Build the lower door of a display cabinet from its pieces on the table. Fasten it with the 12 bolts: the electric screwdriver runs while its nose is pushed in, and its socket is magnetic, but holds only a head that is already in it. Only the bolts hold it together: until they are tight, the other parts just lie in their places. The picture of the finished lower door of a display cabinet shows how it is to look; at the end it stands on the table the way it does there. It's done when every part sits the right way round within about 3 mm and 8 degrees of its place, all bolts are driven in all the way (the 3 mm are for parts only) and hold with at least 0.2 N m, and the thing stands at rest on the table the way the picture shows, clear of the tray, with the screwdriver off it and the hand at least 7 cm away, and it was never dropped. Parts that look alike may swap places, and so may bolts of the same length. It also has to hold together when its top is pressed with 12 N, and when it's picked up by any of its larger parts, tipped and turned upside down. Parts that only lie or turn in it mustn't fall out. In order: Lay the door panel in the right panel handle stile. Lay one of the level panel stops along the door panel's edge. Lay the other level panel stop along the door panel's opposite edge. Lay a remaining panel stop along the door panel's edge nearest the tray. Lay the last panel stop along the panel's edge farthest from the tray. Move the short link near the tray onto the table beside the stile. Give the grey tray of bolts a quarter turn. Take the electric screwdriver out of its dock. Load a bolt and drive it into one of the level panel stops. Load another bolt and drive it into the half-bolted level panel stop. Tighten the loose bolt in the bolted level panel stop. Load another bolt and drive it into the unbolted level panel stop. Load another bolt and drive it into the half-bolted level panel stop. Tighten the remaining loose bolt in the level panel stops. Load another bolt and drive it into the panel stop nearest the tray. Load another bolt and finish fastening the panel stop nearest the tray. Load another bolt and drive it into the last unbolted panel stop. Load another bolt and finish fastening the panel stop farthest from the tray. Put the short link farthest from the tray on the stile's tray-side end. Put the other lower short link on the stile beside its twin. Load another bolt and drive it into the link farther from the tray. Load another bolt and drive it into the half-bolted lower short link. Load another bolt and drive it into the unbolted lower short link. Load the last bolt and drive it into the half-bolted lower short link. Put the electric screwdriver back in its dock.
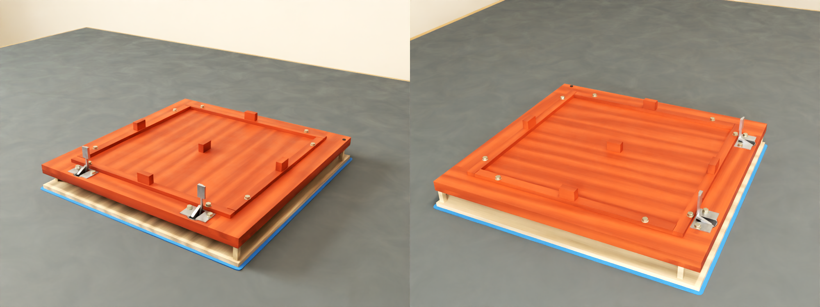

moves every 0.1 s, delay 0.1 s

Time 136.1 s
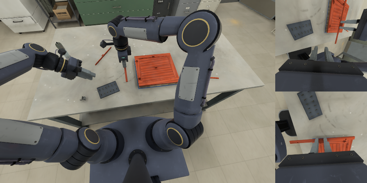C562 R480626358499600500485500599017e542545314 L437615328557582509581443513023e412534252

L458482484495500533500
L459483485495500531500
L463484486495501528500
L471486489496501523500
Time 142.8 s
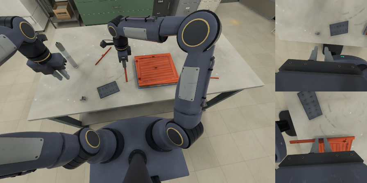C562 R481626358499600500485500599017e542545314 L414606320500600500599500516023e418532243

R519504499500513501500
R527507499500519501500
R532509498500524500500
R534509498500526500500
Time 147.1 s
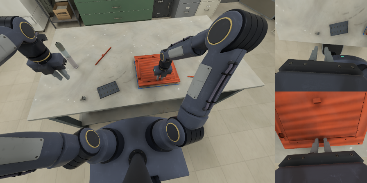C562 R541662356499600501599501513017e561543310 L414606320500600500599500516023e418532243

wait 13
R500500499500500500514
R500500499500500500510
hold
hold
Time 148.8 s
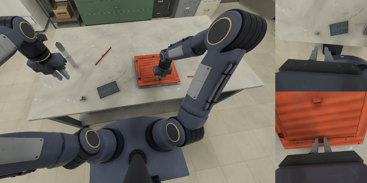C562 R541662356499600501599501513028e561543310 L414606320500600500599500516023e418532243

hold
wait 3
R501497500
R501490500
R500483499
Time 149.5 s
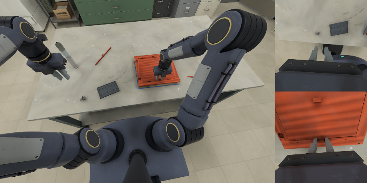C562 R541661356499600501599501513027e561542309 L414606320500600500599500516023e418532243

R500479499
R500479499
R500483499
R500489499
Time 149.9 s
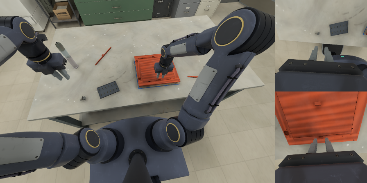C562 R541653356499600501599501513027e563539303 L414606320500600500599500516023e418532243

R500495499
hold
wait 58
R501498500 L499499499500500500503
R501489500 L493499504500501500500
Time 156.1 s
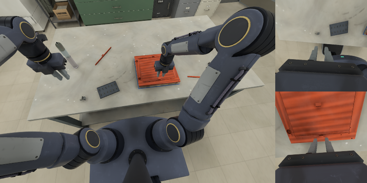C562 R541651356499600501599501513027e563539303 L413606320500600500599500516023e418532243

R501478499 L485500511500502500508
R505468495500499500500 L476500519500503500500
R510461490 L470499524500503500506
R516456486 L465499527500503500500
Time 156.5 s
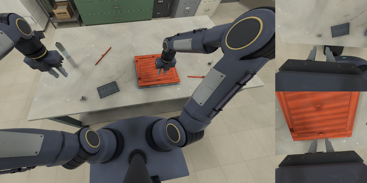C562 R543640355499600501599501513027e566535293 L406606326500600500599500513036e414534251

R518456484500499499500 L464499527501504500506
R519456483 L463499528501504500500
R519457483 L463500527500504501505
R518458484 L462500529500504501500
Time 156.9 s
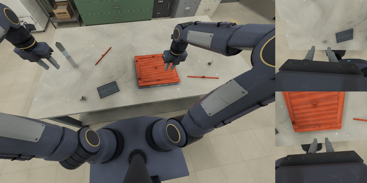C562 R551621348500600501599500514027e572532277 L390605338501600500600499507047e407540265

R516461485500499500500 L463499529501504500506
R512470489 L464499529501504500500
R508480492 L465499528501504501505
R504489496 L467500527500504501500
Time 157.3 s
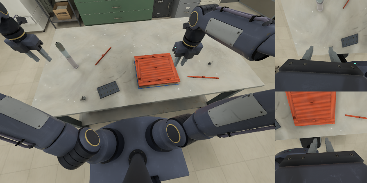C562 R557607343500600502599500515027e575532267 L373605351501600500600499501058e400550281

L470500524500503501500
L477499518501502501500
L484499512501502501500
R501500498 L492498506
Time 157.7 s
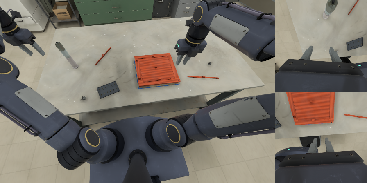C562 R557605342500600501599500515027e576532267 L361606361500600500600500496058e398563294

L498499502500500500505
hold
hold
hold
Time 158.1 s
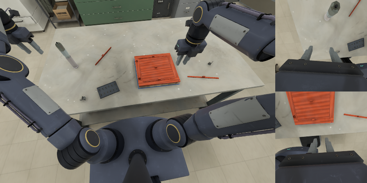C562 R557605342500600501599500515027e576532267 L360606362501600500600499496060e398565296

L501499499500500500496
hold
hold
L501499498500500500507
hold
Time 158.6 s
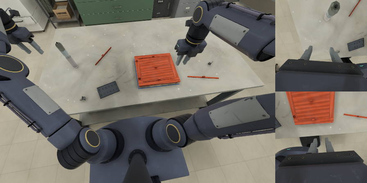C562 R557605342500600501599500515027e576532267 L360606362501600500600499496059e398565296

hold
hold
B500500494
B500500480
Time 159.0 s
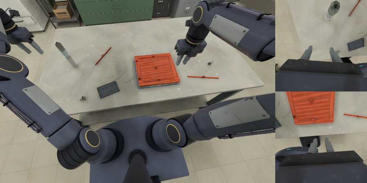C562 R557605342500600501599500515027e575532268 L360606362501600500600499496060e398564295

B500500464
B500500450
B500501440
B500501434
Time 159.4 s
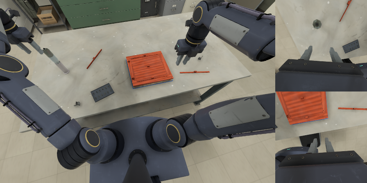C563 R557605342500600501599500515027e575532269 L360606362501600500600499496060e397564294

L500499499 B500500431
B500500432
B500501439
B500501448
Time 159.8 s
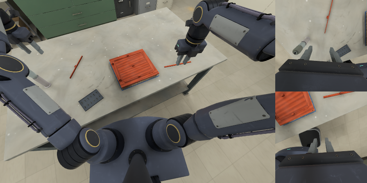C563 R557605342500600501599500515027e575532267 L360605362501600499600499496060e398565296

B500500461
B500500476
hold
hold
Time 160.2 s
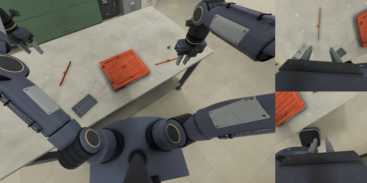C562 R557605342500600501599500515027e575532267 L360605362500600499600500496060e398565297

hold
hold
hold
hold
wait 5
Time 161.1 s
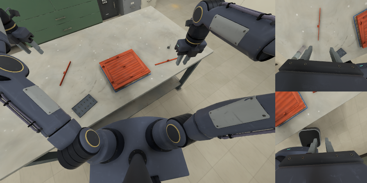C562 R557605342500600501599500515027e576532267 L360605362501600500600499496060e398565296

hold
L500502499
L498512501
L496523503
L494535506
L493543508
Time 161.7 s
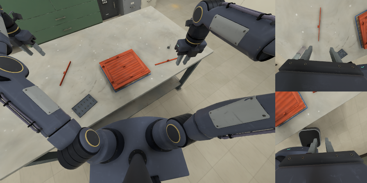C562 R557605342500600501599500515027e575532267 L358615364501600499600499496060e396567297

L493545508
L493541507
L494529504
L496519503
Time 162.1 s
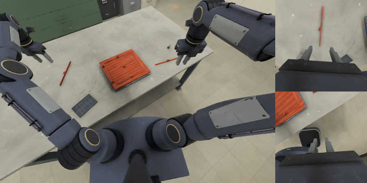C563 R557605342500600501599500515027e576532267 L355633367501600499600499496060e394574299

L499508501
L500502500501499501500
hold
L500498499500500500500
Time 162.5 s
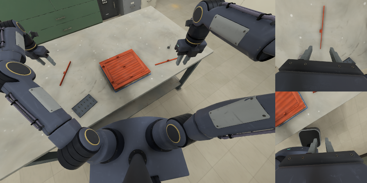C563 R557605342500600501599500515027e576532267 L355635367500600500600500497060e393575299

L500499499
hold
hold
hold
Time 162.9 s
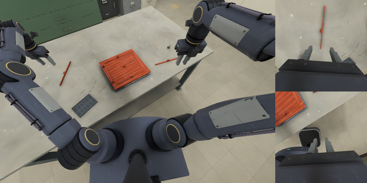C562 R557605342500600501599500515027e576532267 L355635367500600500600500496060e393575299

hold
L501499499
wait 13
L501503499500500500493
L501512498
L501523496500500500482
L501532495
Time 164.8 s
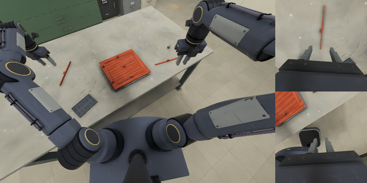C562 R557605342500600501599500515027e576532267 L355639367500600500600500496060e392575299

L502539494501500500469
L502542493
L502541493500500500488
L501536494
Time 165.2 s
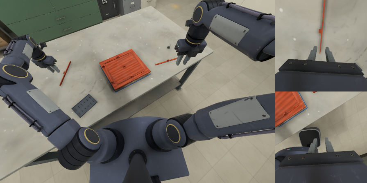C562 R557605342500600501599500515027e576532267 L355656365501600500600499496022e389578297

L500531495
L500522497
L501517498
L501514498
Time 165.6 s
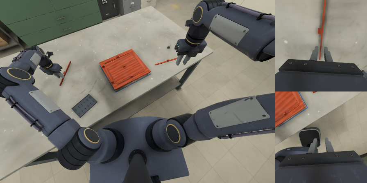C562 R557605342500600501599500515027e576532267 L355669363501600500600499496020e388582298

L500511499500500500503
hold
hold
L501499499501500500480
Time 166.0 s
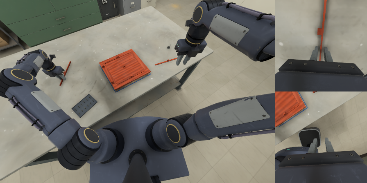C562 R557605342500600501599500515027e576532267 L355673363501600500600499496023e387584299

hold
hold
hold
hold
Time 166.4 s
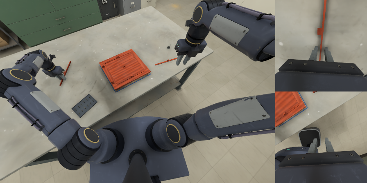C562 R557605342500600501599500515027e576532267 L355673363501600500600499496009e387584298

hold
hold
hold
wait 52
L500490499
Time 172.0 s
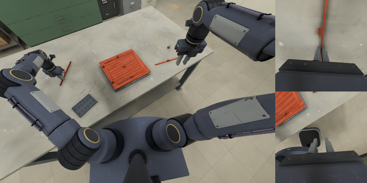C562 R557605342500600501599500515027e576532267 L355673363501600500600499496004e387584298

L500479499e500492496
L501466499
L501458499
L508457499500503500500
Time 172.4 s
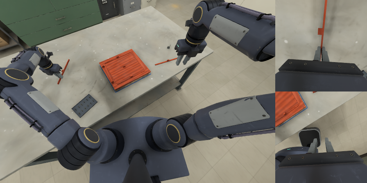C562 R557605342500600501599500515027e576532267 L355660363501600501600499496004e388577296

L515462499499507500500
L525470499499512500500
L535478500500517500500
L543485500500521500500
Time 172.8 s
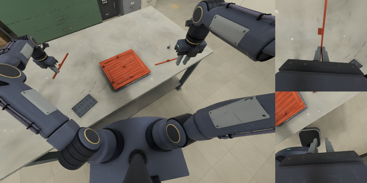C562 R557605342500600501599500515027e576532267 L365647363500600500598500479004e392567292

L548489500500523500500
L551490500500524500500e509484493
L550490499500523500500
L551490500500524500500
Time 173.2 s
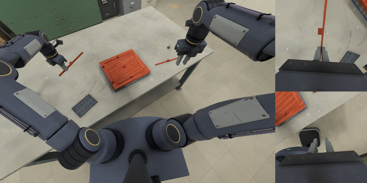C562 R557605342500600501599500515027e575532267 L386642363500600500585500447004e397559289

L551490500500525500500
L550491500500524499500
L549491500500523499500
L550491501500524500500
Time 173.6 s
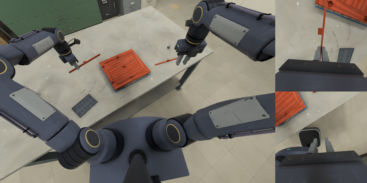C562 R557605342500600501599500515027e575532267 L408639364500600500560500420004e402555290

L550490500500524500500
L550490500500524500500
L549490500500524500500
L549491500500524499500
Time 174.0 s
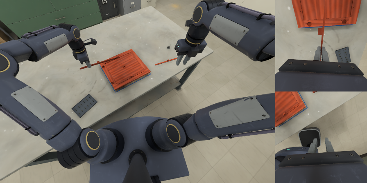C562 R557605342500600501599500515027e575532267 L429635364500600500527500404004e407553293

L550491500500524499500e512503513
L550490500500524500500
L548490500500523500500
L546491499500522500500
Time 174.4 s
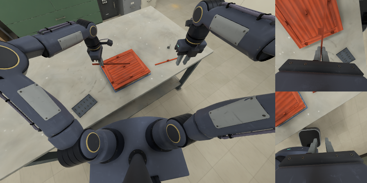C562 R557605342500600501599500515027e575532267 L449631365500600500495500400004e414554298

L542492499500521500500
L534493500500517499500
L524495500500511499500
L512497499500505500500
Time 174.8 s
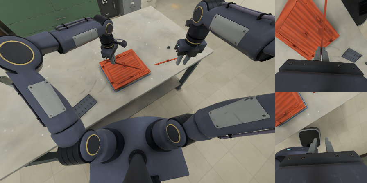C563 R557605342500600501599500515027e575532267 L465628365500600499468499405004e420555303

L504499499500502500500
L500500499
hold
hold
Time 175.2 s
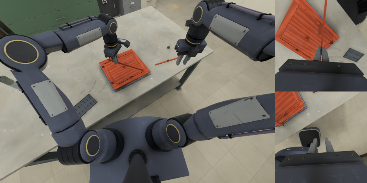C563 R557605342500600501599500515027e575532267 L467628365500600499465499406004e421555303

hold
B500500506
B500500520
B500500535
B500500549
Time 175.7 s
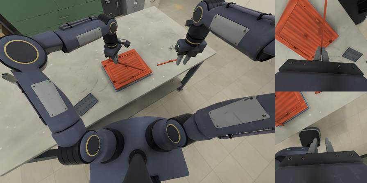C562 R557605342500600501599500515027e575532267 L467628365500600499465499406004e421555303

B500501560
B500501567
B500500568
B500500567
